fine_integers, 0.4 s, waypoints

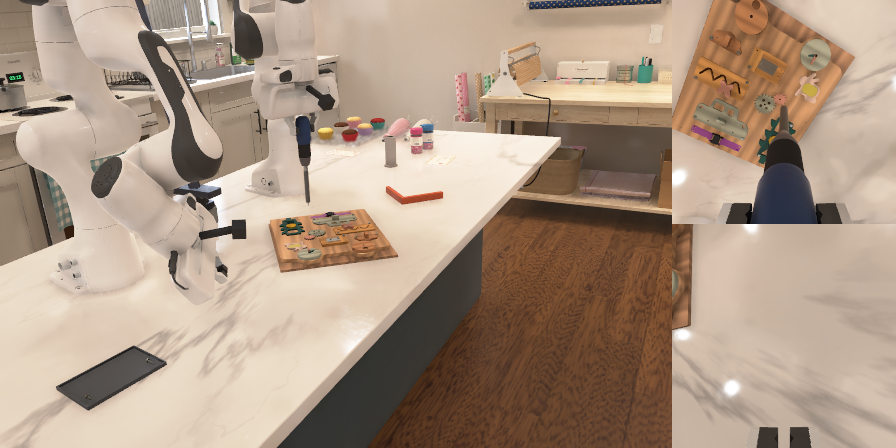R 450 -412 111, 21 57 -80, 55 -74 -39, 6. L 392 -23 297, 1 -1 -100, -33 -94 1, 34. Camera 1167 -1151 567, -50 80 -35, 86 51 -6
45000,-41174,11083,-24761,-6734,-4964,634,39187,-2316,29707,30854,-5236,158,3449

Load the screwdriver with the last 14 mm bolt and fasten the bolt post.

43727,-49252,8688,-28295,-2981,-2070,817,33904,5714,27438,31093,-4099,255,2461
